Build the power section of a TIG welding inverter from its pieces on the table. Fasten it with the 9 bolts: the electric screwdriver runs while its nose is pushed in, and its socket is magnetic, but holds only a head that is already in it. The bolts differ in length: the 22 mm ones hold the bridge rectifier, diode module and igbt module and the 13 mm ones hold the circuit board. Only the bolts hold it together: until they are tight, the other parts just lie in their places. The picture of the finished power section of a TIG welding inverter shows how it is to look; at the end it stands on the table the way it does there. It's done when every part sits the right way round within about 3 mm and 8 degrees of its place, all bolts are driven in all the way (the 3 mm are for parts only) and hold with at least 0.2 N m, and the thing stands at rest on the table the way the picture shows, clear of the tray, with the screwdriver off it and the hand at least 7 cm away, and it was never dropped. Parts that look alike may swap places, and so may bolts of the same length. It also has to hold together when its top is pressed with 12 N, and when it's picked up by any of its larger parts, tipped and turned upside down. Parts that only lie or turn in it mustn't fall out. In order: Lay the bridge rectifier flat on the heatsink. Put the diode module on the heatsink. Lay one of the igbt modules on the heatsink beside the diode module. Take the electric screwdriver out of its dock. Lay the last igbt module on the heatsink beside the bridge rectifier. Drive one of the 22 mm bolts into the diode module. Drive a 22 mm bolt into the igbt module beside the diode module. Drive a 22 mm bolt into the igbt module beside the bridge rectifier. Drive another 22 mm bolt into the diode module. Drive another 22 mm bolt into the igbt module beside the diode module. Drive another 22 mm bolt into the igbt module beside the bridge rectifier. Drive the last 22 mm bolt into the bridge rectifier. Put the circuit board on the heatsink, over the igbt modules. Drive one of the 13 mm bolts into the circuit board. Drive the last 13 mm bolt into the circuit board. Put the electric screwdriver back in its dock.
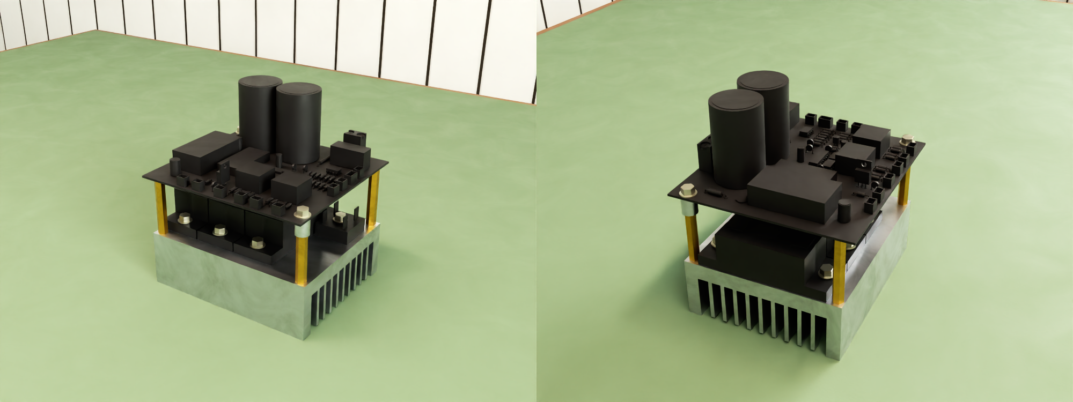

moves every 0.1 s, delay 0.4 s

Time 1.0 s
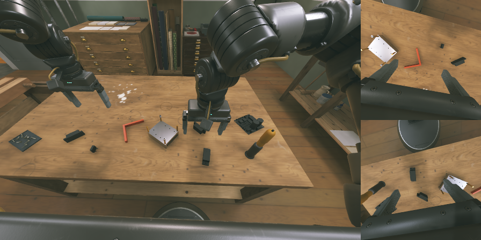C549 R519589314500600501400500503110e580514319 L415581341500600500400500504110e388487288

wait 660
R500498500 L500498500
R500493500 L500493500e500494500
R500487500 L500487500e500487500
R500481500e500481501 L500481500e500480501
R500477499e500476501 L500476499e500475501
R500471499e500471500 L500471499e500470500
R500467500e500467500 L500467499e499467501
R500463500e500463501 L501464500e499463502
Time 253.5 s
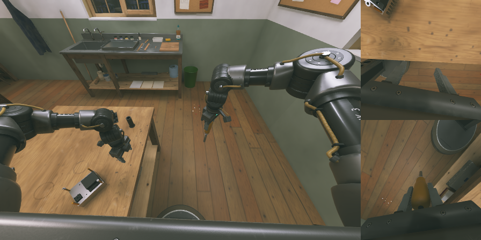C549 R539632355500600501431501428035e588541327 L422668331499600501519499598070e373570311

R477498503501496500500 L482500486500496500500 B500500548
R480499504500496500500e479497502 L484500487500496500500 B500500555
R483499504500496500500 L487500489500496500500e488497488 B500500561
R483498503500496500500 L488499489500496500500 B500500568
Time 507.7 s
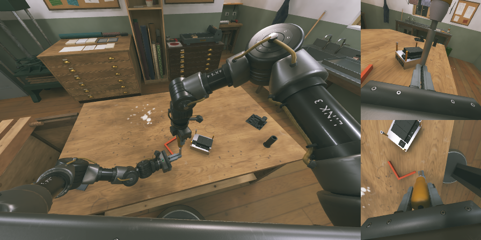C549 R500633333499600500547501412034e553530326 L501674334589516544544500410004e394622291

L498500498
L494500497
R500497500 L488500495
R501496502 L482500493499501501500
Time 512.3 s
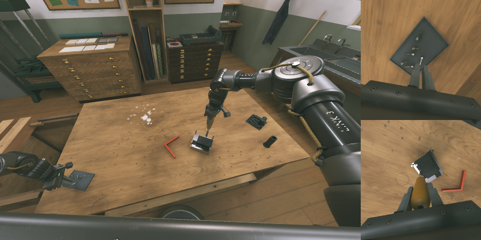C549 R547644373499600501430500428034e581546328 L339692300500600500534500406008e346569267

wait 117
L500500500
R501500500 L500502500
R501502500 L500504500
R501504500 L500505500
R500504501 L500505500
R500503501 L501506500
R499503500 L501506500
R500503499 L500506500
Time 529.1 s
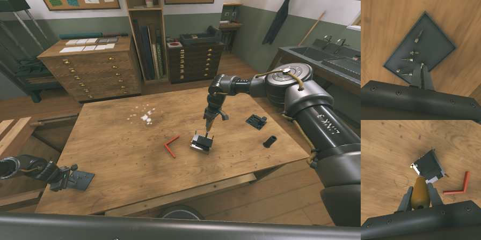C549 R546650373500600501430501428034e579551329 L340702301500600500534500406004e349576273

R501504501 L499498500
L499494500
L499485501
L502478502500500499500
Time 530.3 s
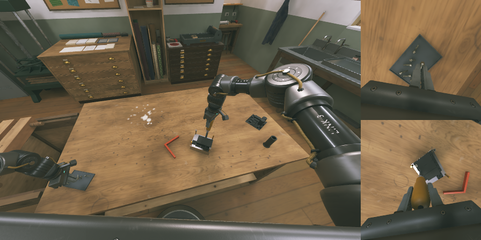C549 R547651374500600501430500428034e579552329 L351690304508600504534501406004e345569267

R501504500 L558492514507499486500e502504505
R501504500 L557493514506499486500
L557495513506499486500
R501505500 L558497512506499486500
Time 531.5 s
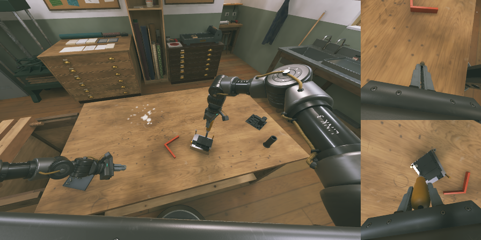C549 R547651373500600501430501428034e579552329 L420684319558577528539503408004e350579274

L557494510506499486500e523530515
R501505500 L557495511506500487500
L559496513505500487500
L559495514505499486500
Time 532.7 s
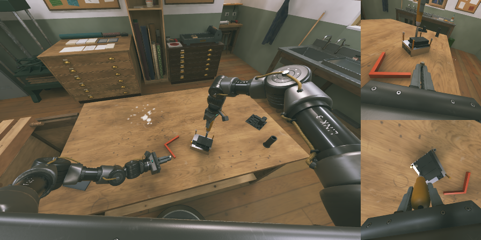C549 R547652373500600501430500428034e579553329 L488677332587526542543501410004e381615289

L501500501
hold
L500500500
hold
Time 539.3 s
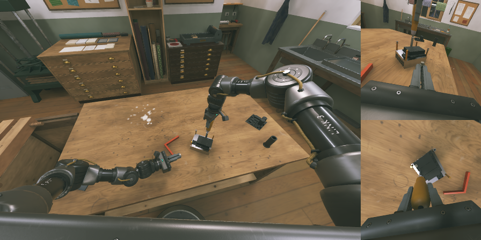C549 R547651373499600501430500428034e579552328 L500676334589515543544500410004e394623290

R500495499
R499492500
R495486497
R488479491
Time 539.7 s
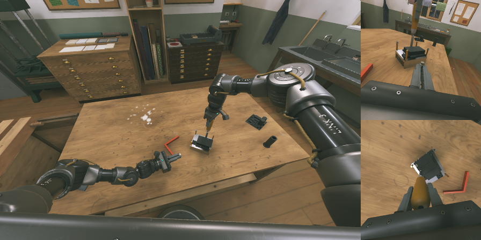C549 R547650373499600501430500428034e580551328 L500676334589515543544500410004e394623290

R479474483
R470472476
R463474469e491480499
R459478465
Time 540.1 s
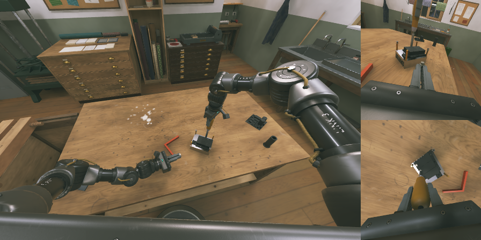C549 R546647373499600501430500428034e580549328 L500676334589515543544500410004e394623290

R457483463
R456485463
R456486463
R456486462e471490500
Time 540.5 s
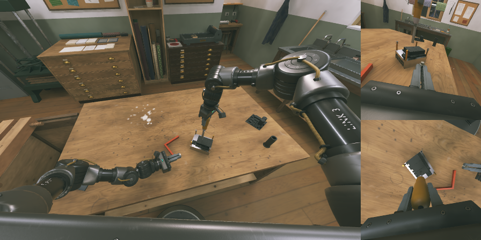C549 R535637364499600501430500428034e579542328 L500676334589515543544500410004e394623290

R458487462
R462489466
R470492472
R479496481
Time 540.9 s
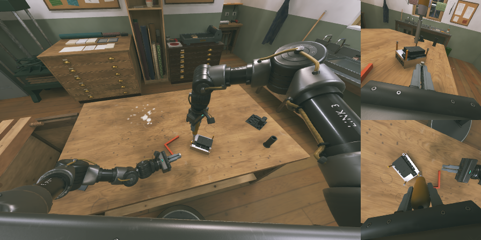C549 R518631350499600501430501428034e571538328 L500676334589515543544500410004e394623290

R488498488
hold
hold
hold
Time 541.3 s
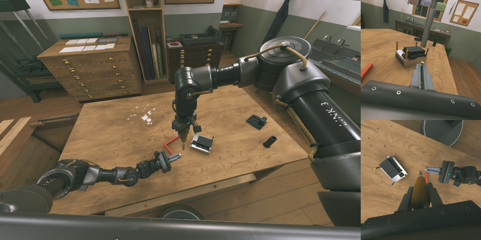C549 R504627337499600501430500428034e560536328 L501676334589515543544500410004e394623290

hold
hold
hold
hold
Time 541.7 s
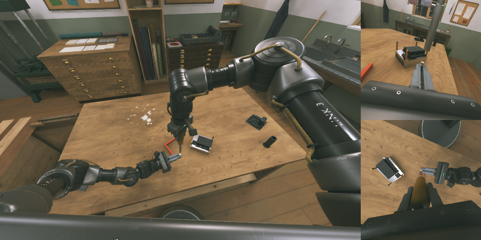C549 R500627334499600501430500428034e557536328 L500676334589515543544500410004e394623290

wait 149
R499501500
R498505499
R498509499
R499512499
R499512499
R499509499
R499506499
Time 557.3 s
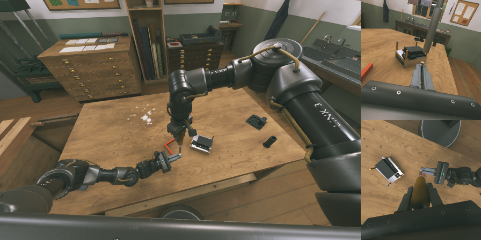C549 R500628334499600501430500428034e557537328 L500676334589515543544500410004e394623290

R500505499
R501504499500499500500
R500502500500497500500
R500501500500493500500
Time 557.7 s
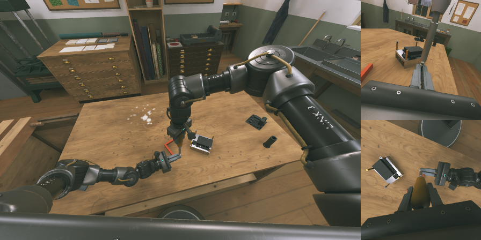C549 R499633334499600501430500428034e556540328 L500676334589515543544500410004e394623290

R500500499500485500500e497494499
R500499499500479500500
R500499499500475500500
R500499499500474500500
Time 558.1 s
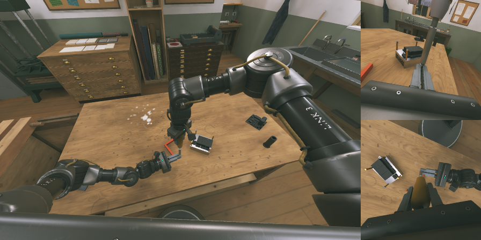C549 R499634334499600501432500426034e556542328 L500676334589516543544500410004e394623290

R500498499500474500500
R500498499500475500500
R499498499500475500500
R499498499500474500500e496491498
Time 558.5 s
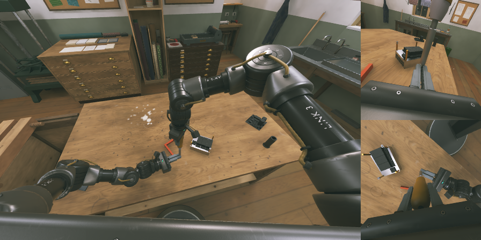C549 R499635333499600501456500410034e555540328 L500676334589515543544500410004e394623290

R499498499499474500500
R499498499499475500500
R500499499500475500500
R501499499500475501500
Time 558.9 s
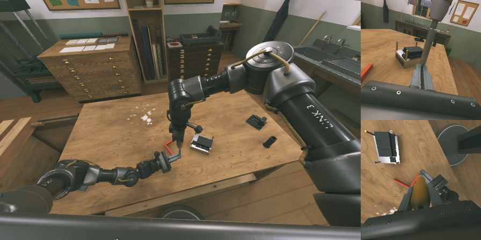C549 R499635333499600501490501400034e554538328 L500676334589515543544500410004e394623290

R501498499500477501500
R500498499499481500500
R500499499500488500500
R500499499500494500500
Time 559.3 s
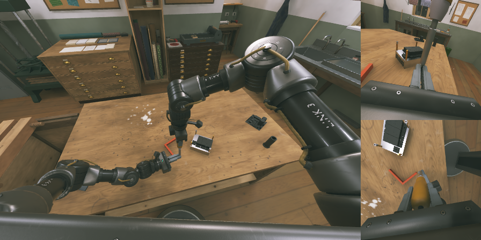C549 R499635333499600500525501403034e553536327 L500677334589515543544500410003e394623290

R500499499
R500499499499500500500
hold
hold
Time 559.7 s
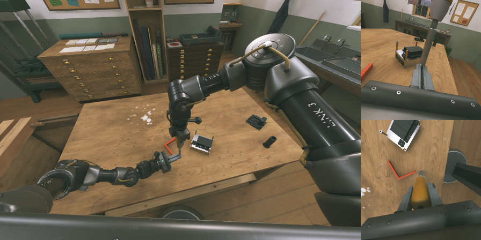C549 R499635333499600500546501411034e553534327 L500677334589515543544500410004e394623290

hold
hold
hold
hold
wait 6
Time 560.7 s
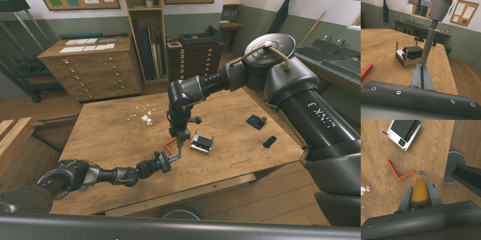C549 R499635333499600501547501412034e553534327 L500677334589515543544500410004e394623290

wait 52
L500500500500500500514
L500500500500500500507
hold
hold
hold
L499499499
L495499498
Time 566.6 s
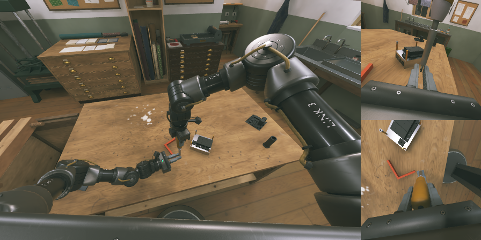C549 R499635333499600500547500412034e553535327 L500677334589515543544500410017e394623290

R501497500 L489498495498500500500
R502495501500501500500e501494498 L482497492495499499500
R505491506500505500500 L475498491489497498500
R511487512500511500500 L469500493482495497500
R520485523501518500500 L465502495474493495500
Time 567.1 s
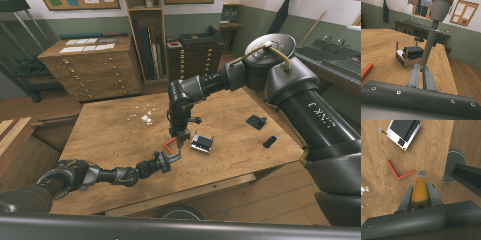C549 R499635333499600500547500412034e553535327 L500676334589515543544500410011e393623289

R530488531501524500500 L462504496467492494500
R536494537500528500500 L460506496464490494500
R538498540500530500500 L460506496464489493500
R538500542500531500500e523506501 L460506494464487493500
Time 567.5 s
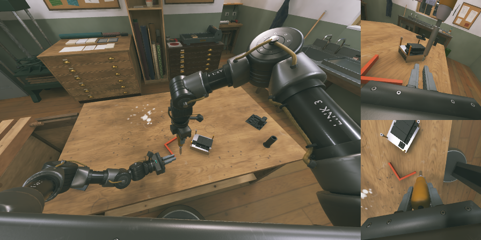C549 R501631335499600500541500409034e555531326 L491675331588519544547486413011e385619287

R537499543501531500500 L460504493464486494500
R536500543501531500500 L460504493464485494500
R535504542500531500500 L460505496465484494500e480476493
R531514537500530500500 L461506497466483494500
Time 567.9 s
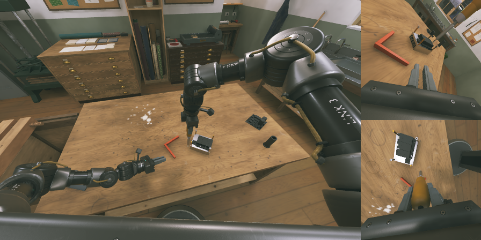C549 R514629349499600500506500400034e566532327 L475677329584533543554445436011e373612282

R527522532501529500500 L459506496466481495500
R519529521501524500500 L458506495466479495500
R512528513500519500500 L457505494467478496500
R506522506500511499500 L458505494469477496500
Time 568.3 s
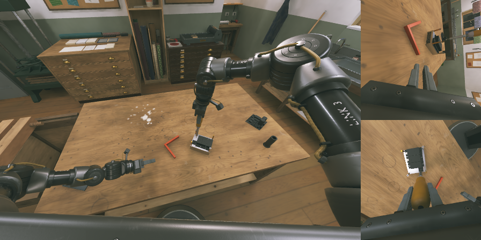C549 R528629366499600500464500407034e572536328 L459679327579546541557420482011e363603277

R503514503500505499500 L458505493469477496500
R501506501501502500500 L459505494470475497500
L459504495470474497500
L459505495471473498500
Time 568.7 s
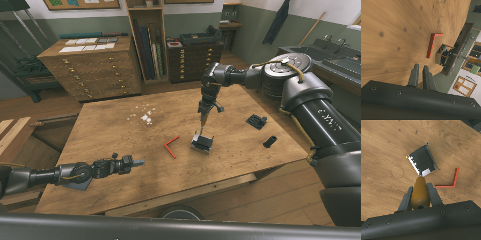C549 R537640375499600501434500425034e572546329 L442682325571559537549420535011e356595273

R500498499 L458505496473472498500
L457506496474471499500
L457506495475470499500
L458505495475470499500
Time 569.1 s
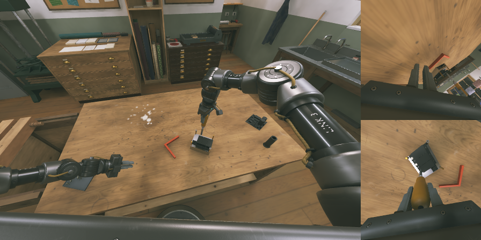C549 R538644376499600501430501428034e572550329 L426684323563571533526442577011e352588269

L458504494476468500500e495488498
L459504494478467501500
L458504493479467502500
L458503492480467502500
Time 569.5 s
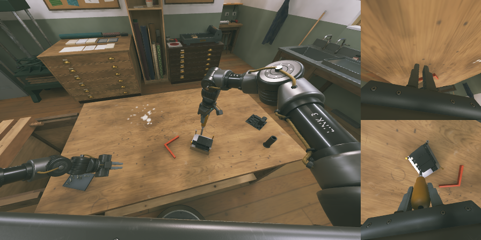C549 R538644376499600501430500428034e572550329 L409686321552581528490474596011e349583266

L458504492481466502500
L458504494482465503500
L457504496483464504500
L457504497485464504500
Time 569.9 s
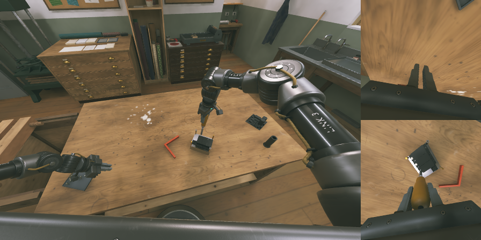C549 R538643376499600501430500428034e572549329 L392687319541589522448502585011e347579265

L457504496486463505500
L458504495487463506500
L458503495488463506500
L458503494490463507500
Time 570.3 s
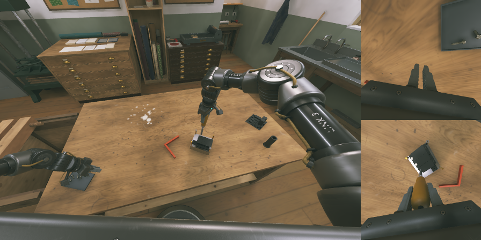C549 R538643376499600501430500428034e572549329 L376689317528595516415517549011e346577264

L458503494491463507500e502501506
L461503493493466507500
L466501494494470507500
L476501494495478505500
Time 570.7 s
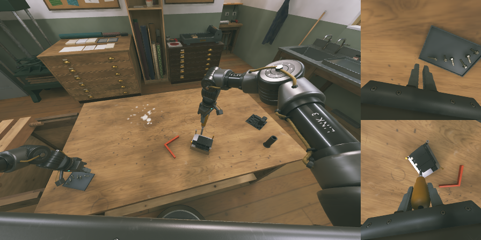C549 R538643376499600501430500428034e572549329 L359690315515598509401515498011e347578265

L485501496497486503500
L492500498498493502500
hold
hold
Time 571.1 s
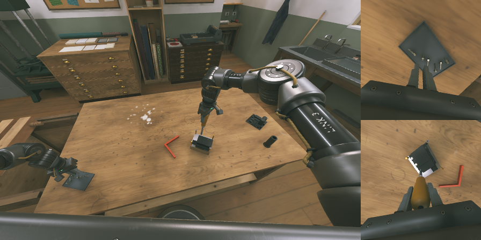C549 R538643376499600501430500428034e572549329 L343691313503600503412504452011e348578267

hold
hold
hold
hold
